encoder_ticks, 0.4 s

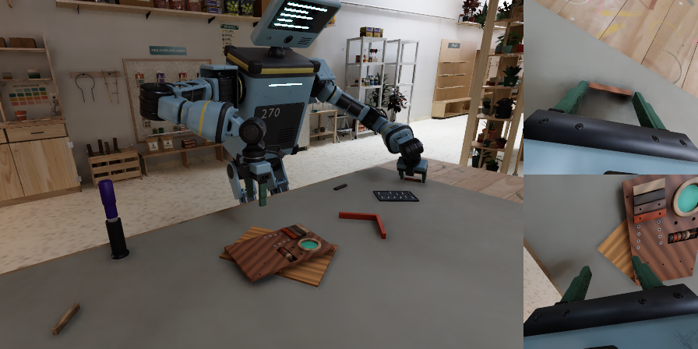R joints 105 65 -103 112 -98 75 -38, 431 -339 122, 0 1 -100, 100 -6 0, 70. L joints 64 45 -61 78 35 -106 136, 463 476 18, -20 59 -78, 94 33 0, 79. Torso joints 458. Base. Camera 1145 -774 472, -80 51 -31, 55 84 -3
3245,2787,880,3322,929,2899,1614,70,2772,2563,1357,2939,2443,845,3597,79,458,0,0,2048

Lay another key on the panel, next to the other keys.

3245,2787,880,3322,929,2899,1614,70,2770,2563,1357,2939,2442,847,3598,79,458,0,0,2048
